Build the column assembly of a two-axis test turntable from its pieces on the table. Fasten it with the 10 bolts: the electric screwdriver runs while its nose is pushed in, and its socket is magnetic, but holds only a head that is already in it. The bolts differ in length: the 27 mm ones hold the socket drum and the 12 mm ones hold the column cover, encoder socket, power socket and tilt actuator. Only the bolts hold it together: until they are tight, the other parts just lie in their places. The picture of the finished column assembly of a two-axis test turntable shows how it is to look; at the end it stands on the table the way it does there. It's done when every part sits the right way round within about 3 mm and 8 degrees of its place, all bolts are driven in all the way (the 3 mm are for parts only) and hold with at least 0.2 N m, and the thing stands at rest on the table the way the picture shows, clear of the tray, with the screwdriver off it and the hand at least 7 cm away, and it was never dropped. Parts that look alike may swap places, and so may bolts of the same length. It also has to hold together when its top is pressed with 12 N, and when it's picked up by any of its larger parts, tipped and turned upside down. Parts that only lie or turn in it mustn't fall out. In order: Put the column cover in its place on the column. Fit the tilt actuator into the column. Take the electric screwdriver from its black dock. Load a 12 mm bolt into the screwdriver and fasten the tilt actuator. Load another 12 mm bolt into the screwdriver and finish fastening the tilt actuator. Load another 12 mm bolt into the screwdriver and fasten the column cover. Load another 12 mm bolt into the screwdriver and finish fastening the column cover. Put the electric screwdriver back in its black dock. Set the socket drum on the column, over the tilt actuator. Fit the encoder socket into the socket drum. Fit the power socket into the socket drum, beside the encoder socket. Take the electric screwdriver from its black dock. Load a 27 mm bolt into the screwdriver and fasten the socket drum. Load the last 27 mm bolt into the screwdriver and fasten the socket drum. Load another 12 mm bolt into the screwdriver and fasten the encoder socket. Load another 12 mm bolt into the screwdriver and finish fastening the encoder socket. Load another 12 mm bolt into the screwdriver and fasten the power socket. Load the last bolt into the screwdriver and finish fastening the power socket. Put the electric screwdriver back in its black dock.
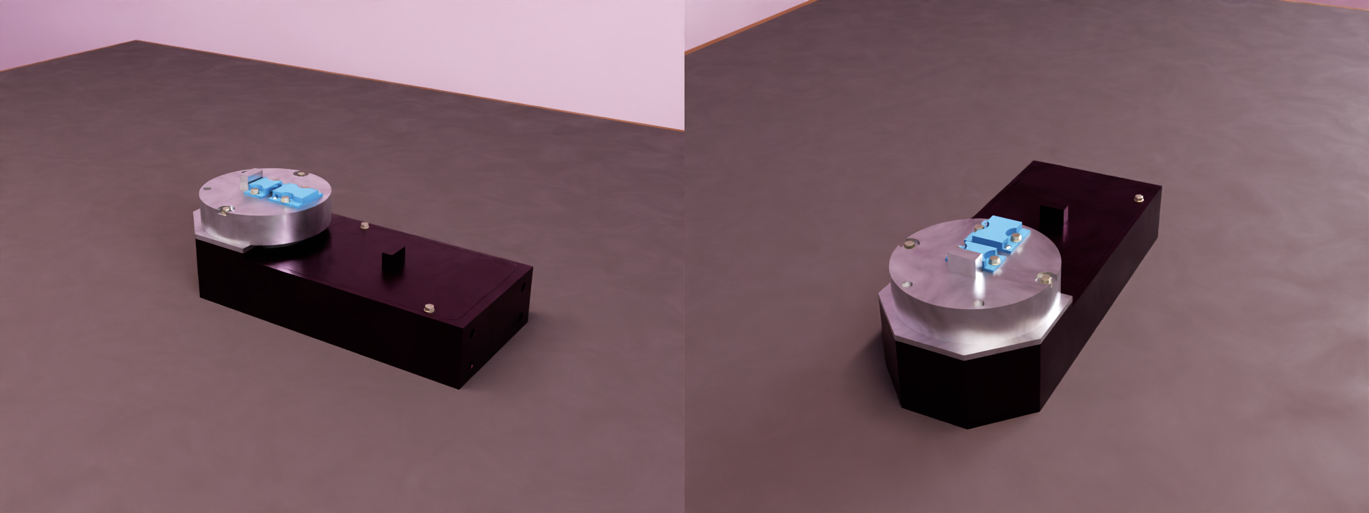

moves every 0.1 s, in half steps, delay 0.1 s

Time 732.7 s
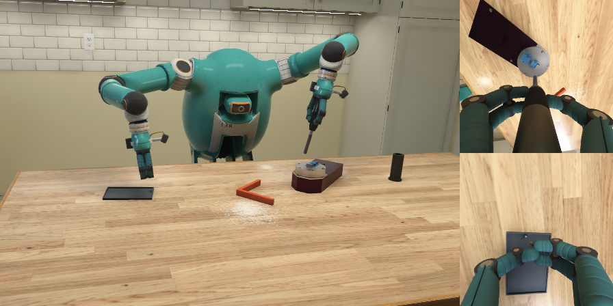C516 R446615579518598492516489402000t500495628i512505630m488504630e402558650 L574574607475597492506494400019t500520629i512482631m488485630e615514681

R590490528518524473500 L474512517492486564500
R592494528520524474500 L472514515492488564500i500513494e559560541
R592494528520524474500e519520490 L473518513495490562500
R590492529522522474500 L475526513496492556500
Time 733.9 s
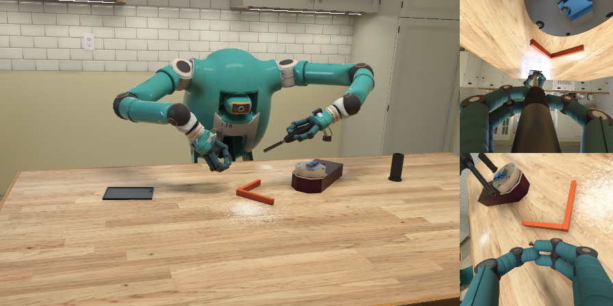C516 R509609599569571515473544415000t500495628i512505630m488504630e416573644 L558587611414546477526499403019t500520629i512482631m488485630e635542692

R573496524524512485500
R550498517517508487500
R528498510510506492500
hold
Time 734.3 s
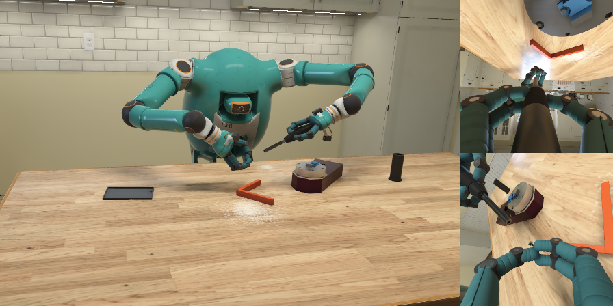C516 R525608604578559520473562427000t500495628i512505630m488504630e423579642 L558587611414546477526499403019t500520629i512482631m488485630e635542692

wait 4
Lt500487493
hold
hold
Li500513493
hold
hold
hold
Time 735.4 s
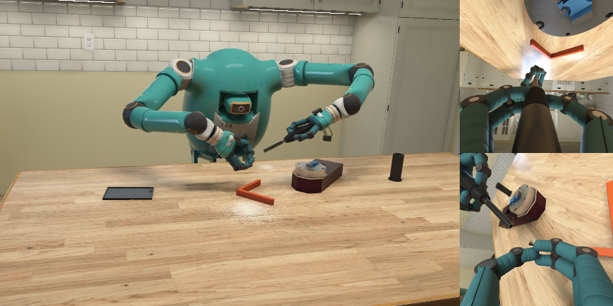C516 R526607605579557520472564428000t500495628i512505630m488504630e424580642 L558587611414546477526499403019t500520629i512483631m488485630e635542692

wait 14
Li500514493
hold
hold
hold
hold
hold
hold
hold
hold
hold
hold
hold
Li500514492
hold
hold
L498502500
L490508500496502499500
L482514498495504497500
L477518495493504496500
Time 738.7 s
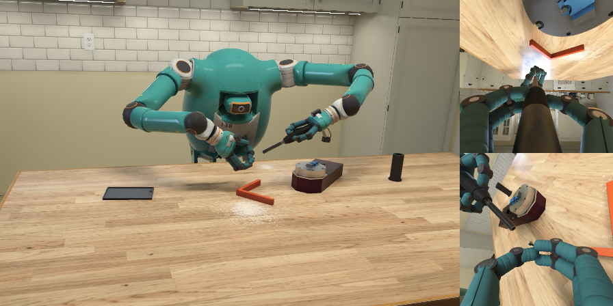C516 R526607605579557520472564428000t500495628i512505630m488504630e424580642 L556588611414546477525497403019t500520629i512483631m488485630e635543691

L475518495493504496500
L482512496
L490506498
L494504499
